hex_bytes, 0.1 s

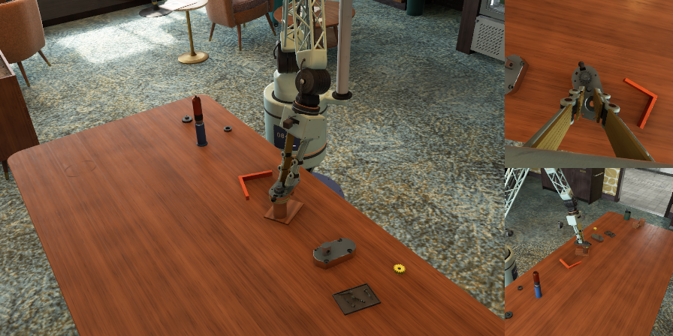R 57 1024 1417, -27 94 -20, -59 0 81, 23. Base. Camera 1161, -3 57 82, 100 6 0

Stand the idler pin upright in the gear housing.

82D80179A800800800DE3800800800
